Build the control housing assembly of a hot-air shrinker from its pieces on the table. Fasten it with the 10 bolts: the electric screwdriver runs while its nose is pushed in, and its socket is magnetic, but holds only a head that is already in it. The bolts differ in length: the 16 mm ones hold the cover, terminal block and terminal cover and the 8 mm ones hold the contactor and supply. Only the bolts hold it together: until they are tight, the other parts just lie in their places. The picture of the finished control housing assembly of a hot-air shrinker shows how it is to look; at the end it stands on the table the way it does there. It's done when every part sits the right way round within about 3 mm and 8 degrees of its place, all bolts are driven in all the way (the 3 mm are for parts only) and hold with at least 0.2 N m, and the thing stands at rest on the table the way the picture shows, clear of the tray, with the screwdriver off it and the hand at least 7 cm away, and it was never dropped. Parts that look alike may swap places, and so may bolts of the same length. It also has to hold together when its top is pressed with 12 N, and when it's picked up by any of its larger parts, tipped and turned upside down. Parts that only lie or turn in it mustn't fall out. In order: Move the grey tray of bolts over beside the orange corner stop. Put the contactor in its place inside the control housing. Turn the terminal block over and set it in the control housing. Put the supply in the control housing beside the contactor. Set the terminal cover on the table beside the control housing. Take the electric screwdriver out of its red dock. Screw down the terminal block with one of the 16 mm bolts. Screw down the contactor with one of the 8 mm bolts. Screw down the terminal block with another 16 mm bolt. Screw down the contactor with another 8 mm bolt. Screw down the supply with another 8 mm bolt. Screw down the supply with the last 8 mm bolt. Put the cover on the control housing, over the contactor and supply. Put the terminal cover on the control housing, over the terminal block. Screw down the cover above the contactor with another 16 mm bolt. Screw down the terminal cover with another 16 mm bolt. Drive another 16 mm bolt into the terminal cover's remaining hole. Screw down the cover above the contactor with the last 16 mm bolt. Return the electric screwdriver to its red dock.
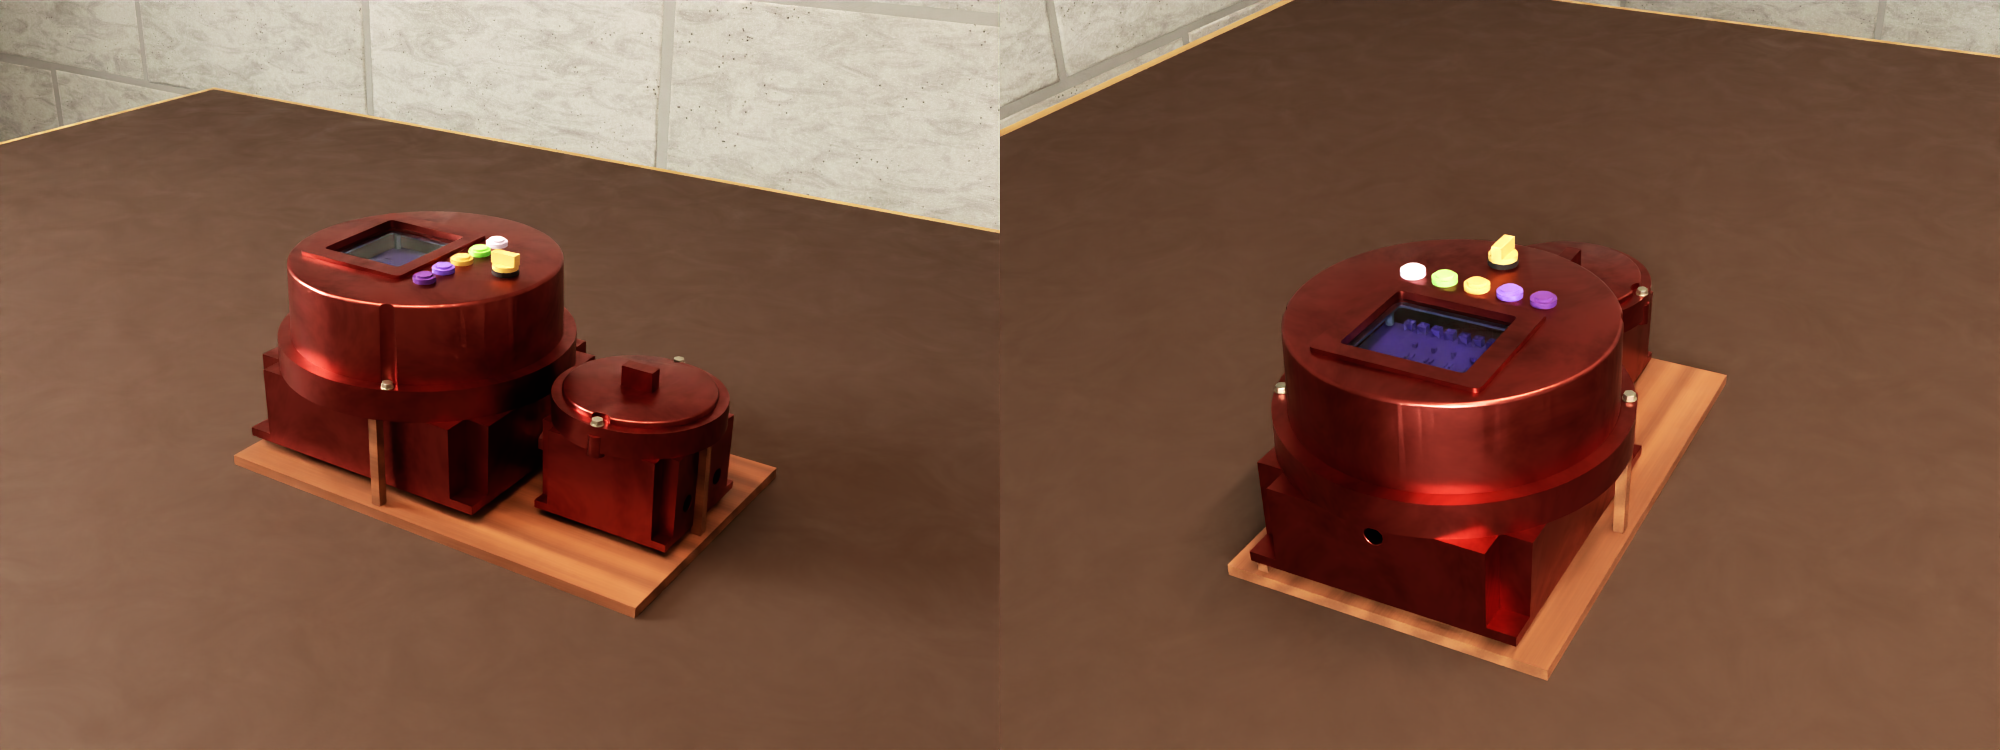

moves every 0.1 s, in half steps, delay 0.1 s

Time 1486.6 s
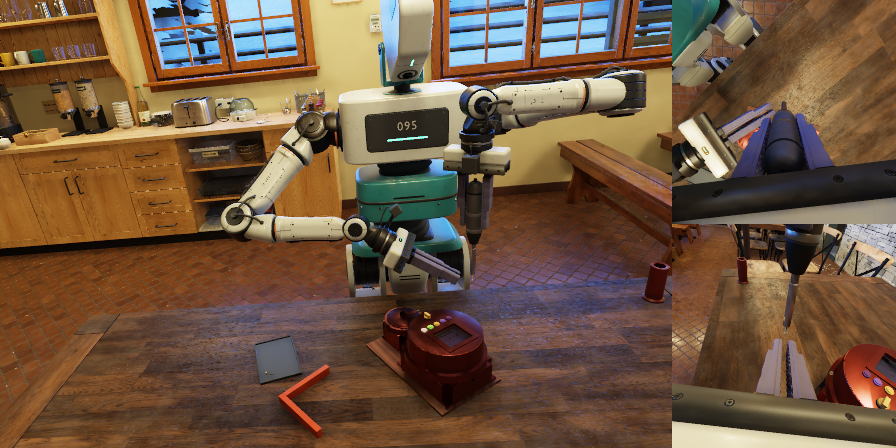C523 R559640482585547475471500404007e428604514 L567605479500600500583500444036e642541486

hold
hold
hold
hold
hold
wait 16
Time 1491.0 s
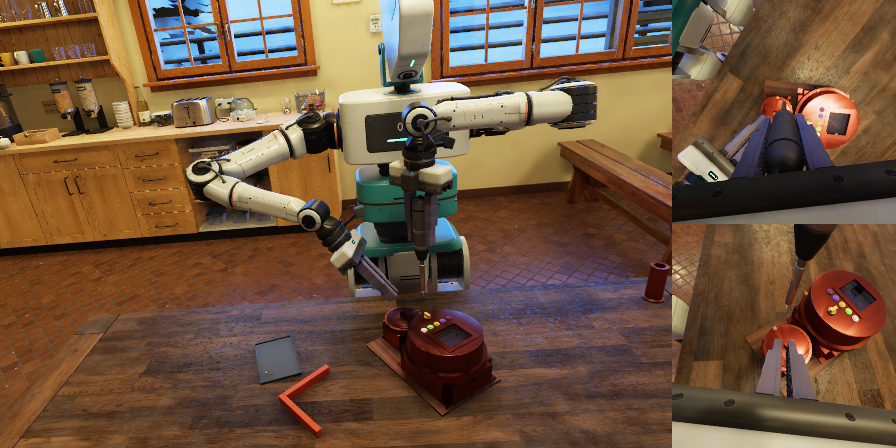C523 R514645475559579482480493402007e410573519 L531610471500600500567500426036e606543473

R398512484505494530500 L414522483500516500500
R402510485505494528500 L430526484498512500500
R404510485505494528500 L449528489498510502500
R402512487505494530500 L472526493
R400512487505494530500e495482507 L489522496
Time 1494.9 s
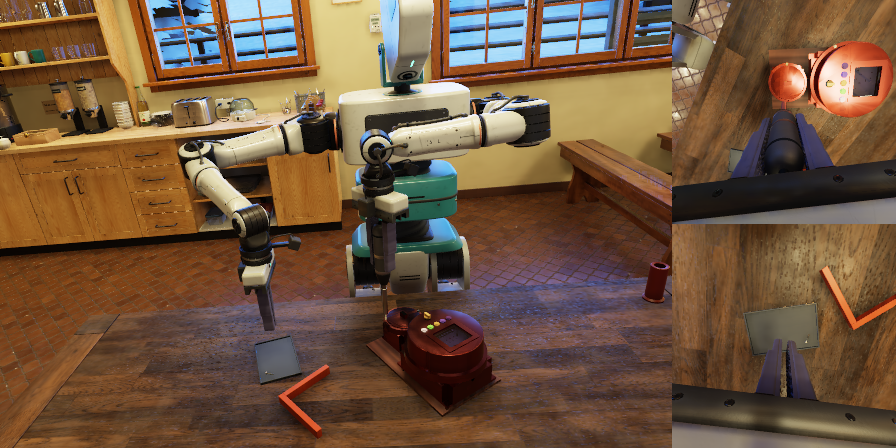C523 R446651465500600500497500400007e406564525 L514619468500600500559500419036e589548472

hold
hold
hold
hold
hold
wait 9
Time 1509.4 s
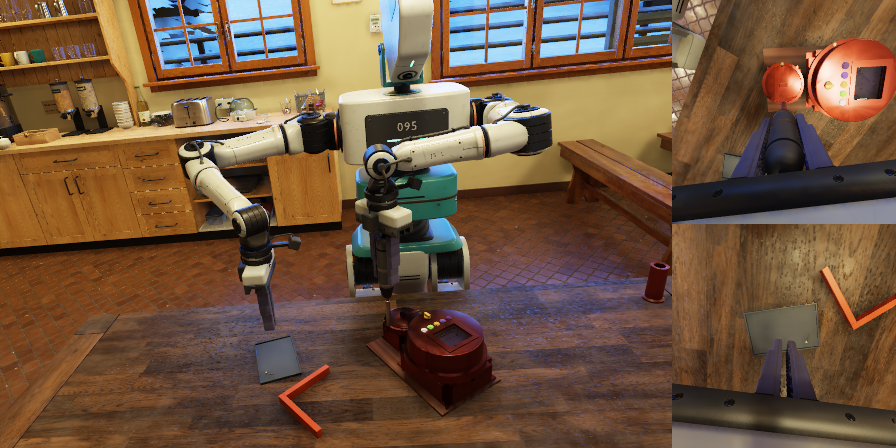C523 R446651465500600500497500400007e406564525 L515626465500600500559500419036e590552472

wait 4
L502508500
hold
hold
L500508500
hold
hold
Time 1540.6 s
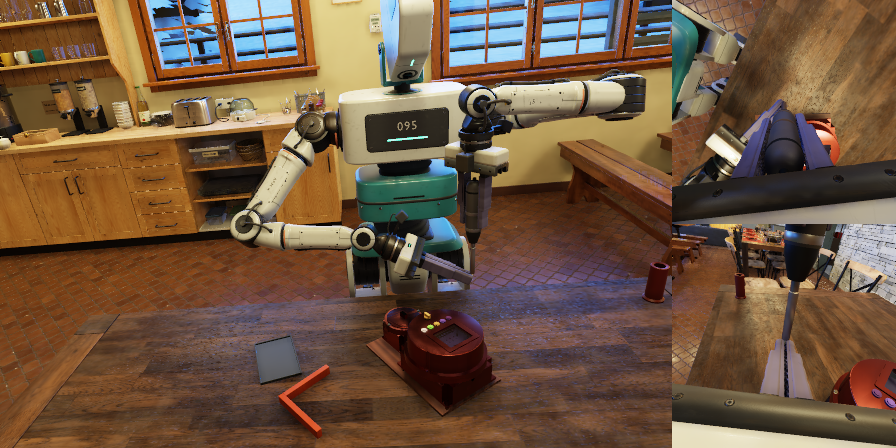C523 R566639480589537473471500404002e433609514 L567604479500600499565500424036e642543486

L500500500500494500500
L500500500500508500500
L500500500500510500500
hold
hold
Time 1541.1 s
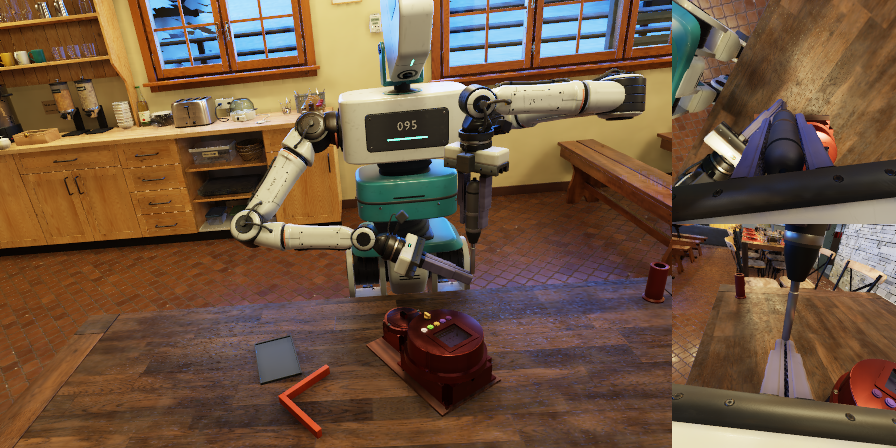C523 R566639480589537473471500404002e433609514 L567604479500600499564499423036e642543486

hold
hold
hold
hold
hold
hold
hold
hold
hold
R498498500500500498500
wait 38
R500500500500500500514
R500500500500500500507
hold
hold
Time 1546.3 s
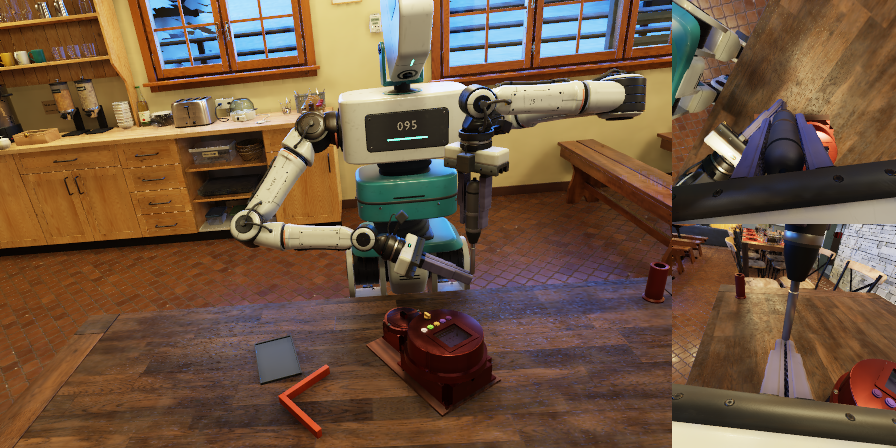C523 R566640480589537473471500404002e433609514 L567604479500600499564500423036e642543486

R500498502
hold
hold
R494502501
R488502502e490502514
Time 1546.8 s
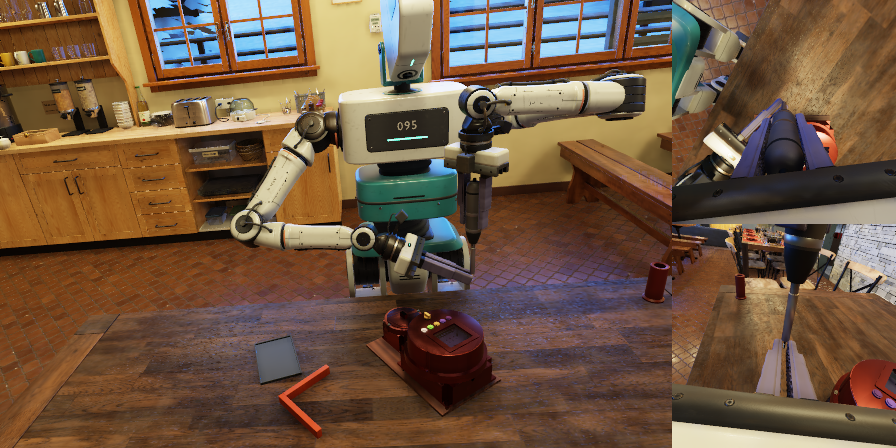C523 R566639480589536473471500404007e433609515 L567605480500600500564500423036e642543486

R479500506
R475500508e478498524
R479500508
R485500505e489498516
hold
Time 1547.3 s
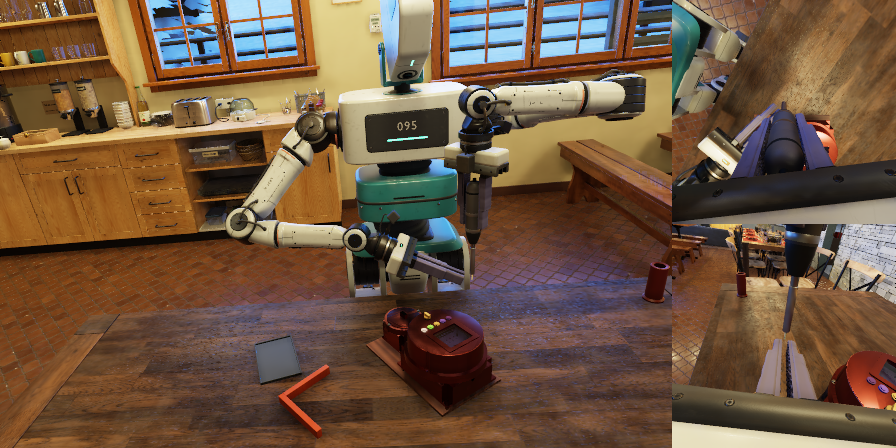C523 R561639481589536473471500404007e428609520 L567605479500600499564500423036e642543486

R498500502
hold
hold
hold
hold
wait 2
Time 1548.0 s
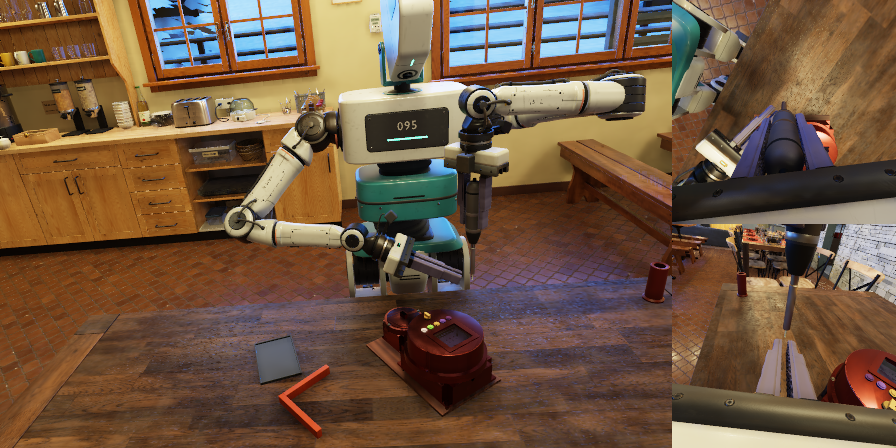C523 R560639482589536473471500404007e428609520 L567605479500600499564500423036e642543486

hold
hold
hold
hold
hold
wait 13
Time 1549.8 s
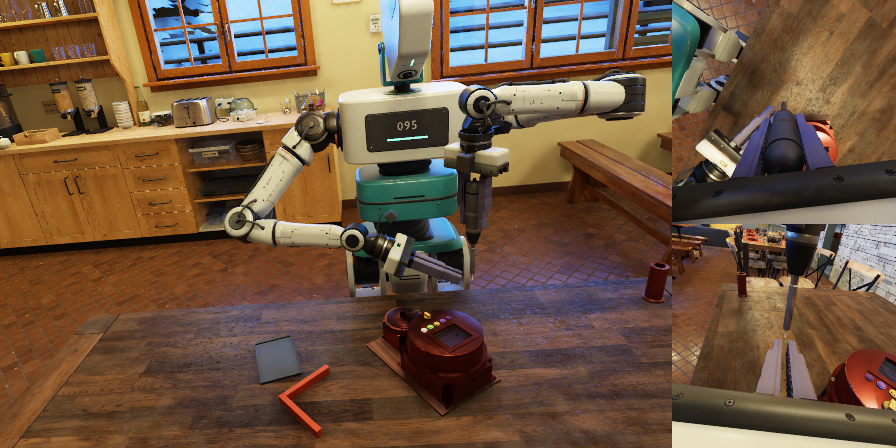C523 R560639482589536473471500404007e428609520 L567605479500600499564500423036e642543486

hold
hold
hold
hold
hold
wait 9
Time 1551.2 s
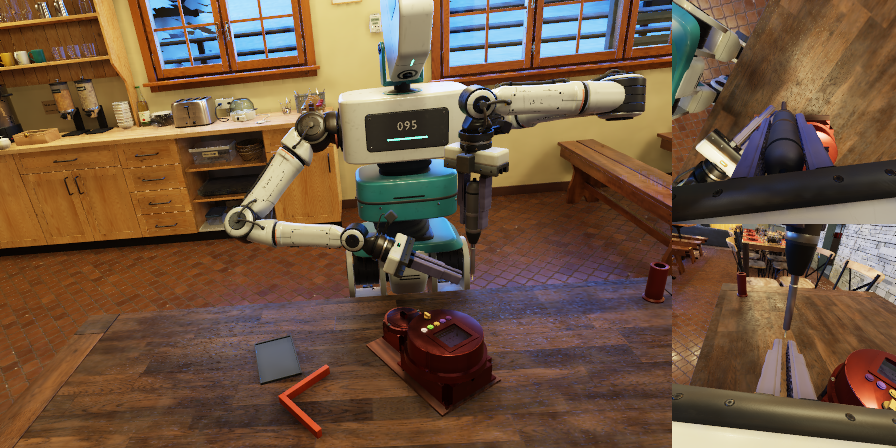C523 R560639482589536473471500404007e428609520 L567605479500600499564500423036e642543486

hold
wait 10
B500500499
R496500499 L496496499500502500500 B497500490
R485500497500504500500 L485496495500506500500 B491500473
R469500495500510500500 L468498493500510500500 B486501456
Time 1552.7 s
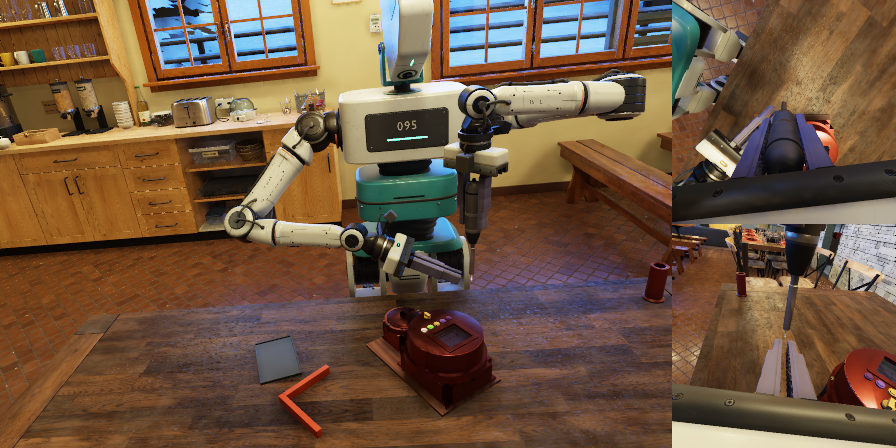C523 R558640481588537471469501405007e426608527 L565605479500600500561500421036e637543483

R461498497500514500500 L459498495500512500500 B482501445
R467498498498512500500 L465496496498512500500 B481501441
R479500498498508500500 L479496498 B482501444
R496500499500502498500 L496498501 B486501454
R514500498500496500500 L516498499500496500500 B491500470
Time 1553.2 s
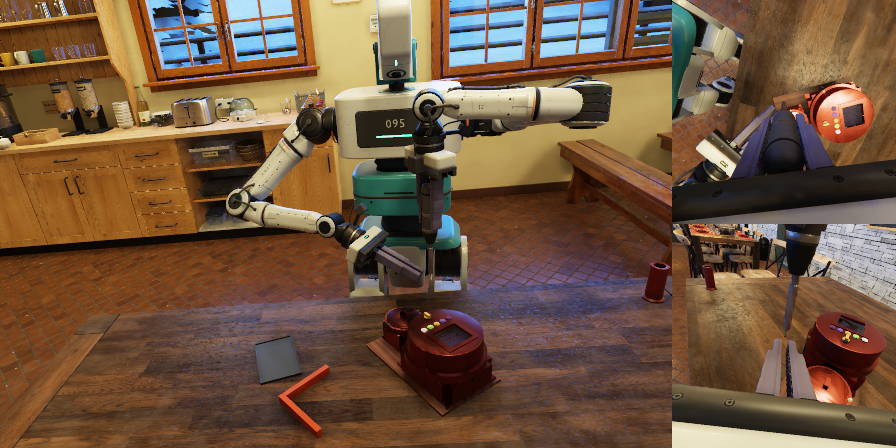C523 R535639490576536446442500418007e421609569 L540604486500600499536499407036e613543472

R530500497500490500500 L532498496500490500500
R540500497500488500500 L540498497502486500500
R536500496500488500500 L536498500502488500500
R520500500 L521498502500494500500
R504500501 L507498503
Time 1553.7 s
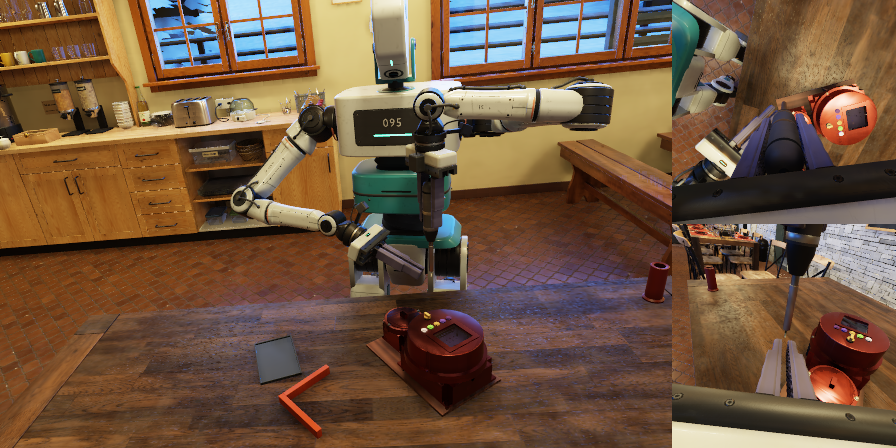C523 R540639490579536450447500415007e423609563 L546605487500600500541500409036e620544473

R500500502
hold
R502500500
hold
hold
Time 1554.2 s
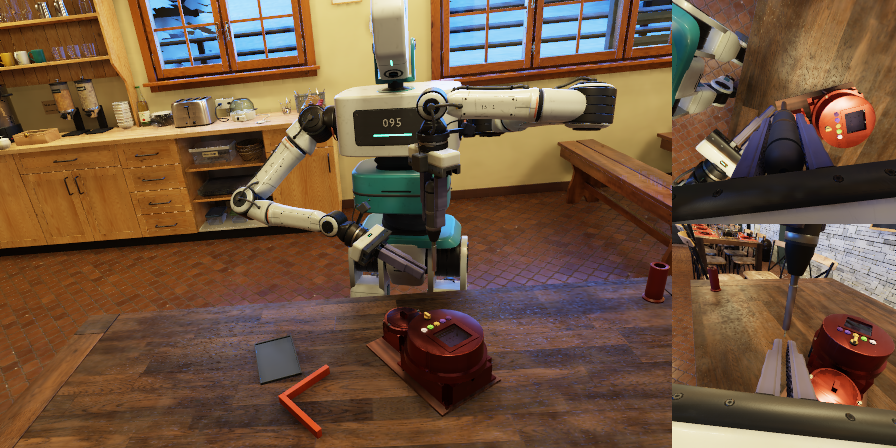C523 R540639490579536451447500415007e423609563 L546605487500600499541499409036e620544473

hold
hold
hold
hold
hold
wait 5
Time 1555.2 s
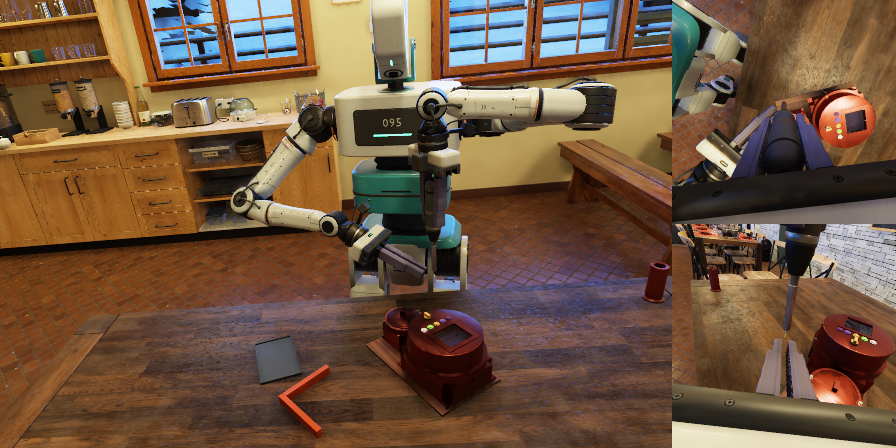C523 R540639490579536451447500415007e423609563 L546605487500600499541499409036e620544473

hold
hold
hold
hold
hold
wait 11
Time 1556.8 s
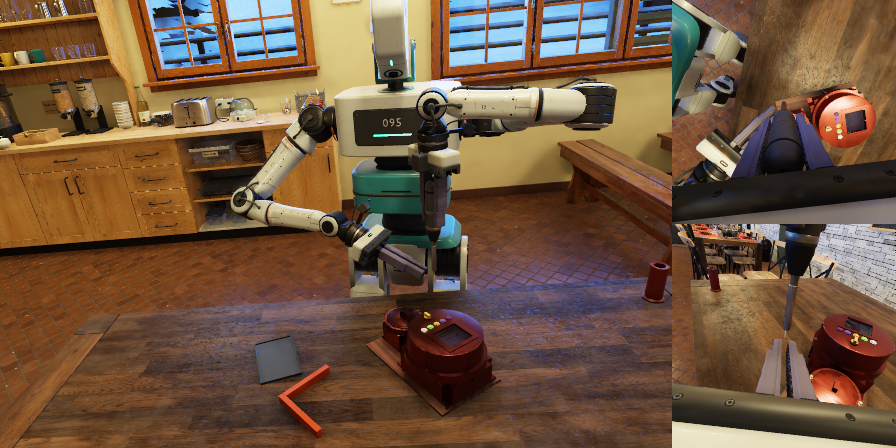C523 R540639490579536451447500415007e423609563 L546605487500600499541499409036e620544473

hold
hold
hold
hold
hold
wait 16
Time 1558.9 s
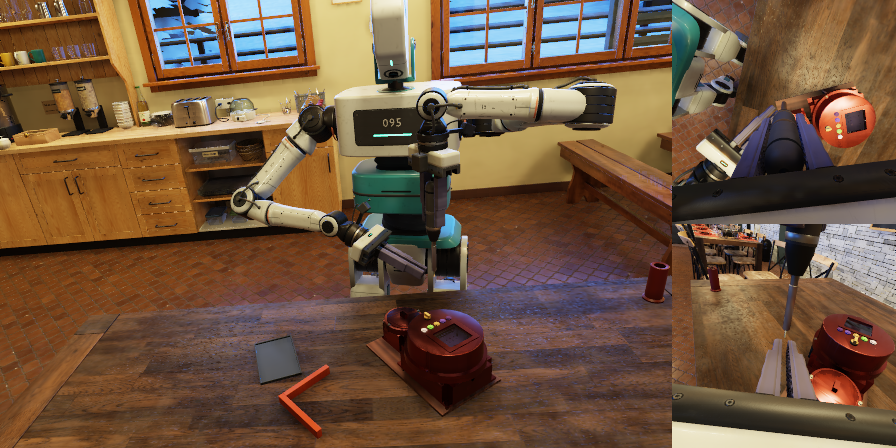C523 R540639490579536451447500415007e423609563 L546605487500600499541499409036e620544473

hold
hold
hold
hold
hold
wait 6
